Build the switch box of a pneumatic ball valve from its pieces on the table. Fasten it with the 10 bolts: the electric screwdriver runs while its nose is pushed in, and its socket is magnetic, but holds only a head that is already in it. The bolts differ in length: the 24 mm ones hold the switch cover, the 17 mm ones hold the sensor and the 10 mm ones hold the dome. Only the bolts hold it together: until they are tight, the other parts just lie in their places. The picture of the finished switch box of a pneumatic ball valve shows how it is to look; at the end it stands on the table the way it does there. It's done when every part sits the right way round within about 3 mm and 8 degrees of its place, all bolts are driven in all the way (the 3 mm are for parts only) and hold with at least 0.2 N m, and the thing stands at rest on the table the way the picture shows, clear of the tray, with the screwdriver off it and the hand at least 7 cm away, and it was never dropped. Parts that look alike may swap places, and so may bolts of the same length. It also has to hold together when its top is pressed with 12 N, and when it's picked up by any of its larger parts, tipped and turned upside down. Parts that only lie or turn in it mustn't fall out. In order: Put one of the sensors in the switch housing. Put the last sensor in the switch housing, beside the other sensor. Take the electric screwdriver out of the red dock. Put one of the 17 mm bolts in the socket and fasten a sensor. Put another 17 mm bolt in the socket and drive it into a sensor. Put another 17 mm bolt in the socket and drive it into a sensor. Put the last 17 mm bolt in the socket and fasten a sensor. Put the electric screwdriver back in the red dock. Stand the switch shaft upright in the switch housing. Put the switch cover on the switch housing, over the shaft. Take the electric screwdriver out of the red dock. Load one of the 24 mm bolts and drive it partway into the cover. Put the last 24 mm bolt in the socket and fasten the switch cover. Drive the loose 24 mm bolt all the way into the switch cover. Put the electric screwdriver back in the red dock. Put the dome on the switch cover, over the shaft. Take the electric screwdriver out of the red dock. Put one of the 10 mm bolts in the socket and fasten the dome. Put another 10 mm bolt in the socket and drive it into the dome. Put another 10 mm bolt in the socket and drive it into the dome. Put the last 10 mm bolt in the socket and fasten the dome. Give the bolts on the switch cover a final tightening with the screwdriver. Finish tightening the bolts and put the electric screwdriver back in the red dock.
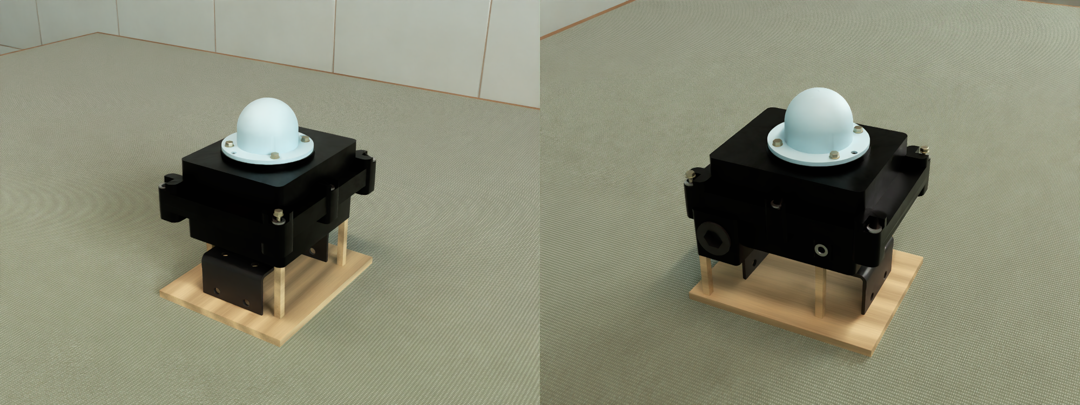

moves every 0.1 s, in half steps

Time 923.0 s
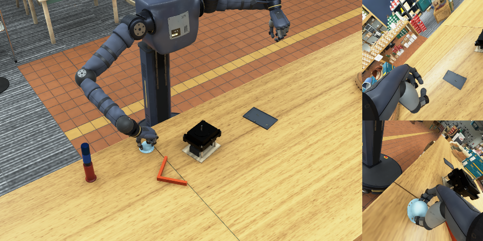C542 R456846596500600500582500558036t515519624i524570626m506570625r490541558l479540553e388780636 L605758679500600500462500592004t518467607i518439608m506457574r490460566l479461560e613753767

R500490500
R500482500t501512498r499501499l500501499
R500478500l500501499
R498476501r500502499
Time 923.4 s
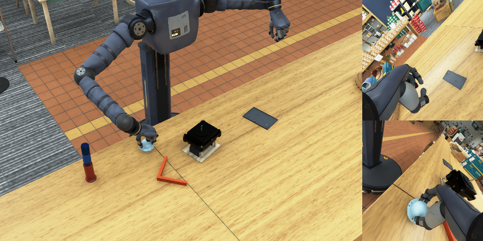C542 R456842596500600499582500558036t515519624i524570626m506570626r490542556l478542551e387777636 L605758679500600500462500592004t518467607i518439608m506457574r490460566l479461560e613753767

R498476501
R498484501
R500494500
hold
hold
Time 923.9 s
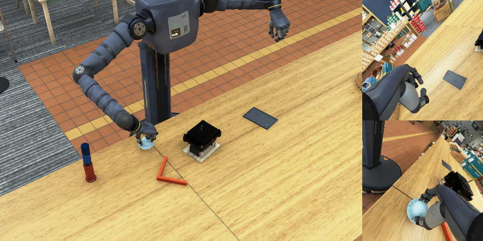C542 R455840596500600500582500558036t515519624i524570626m506570626r490543556l478542551e386775636 L605758679500600500462500592004t518467607i518439608m506457574r490460566l479461560e613753767

Rm500494498
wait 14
R500498500
R506490499500506500500
R515480499500512500500
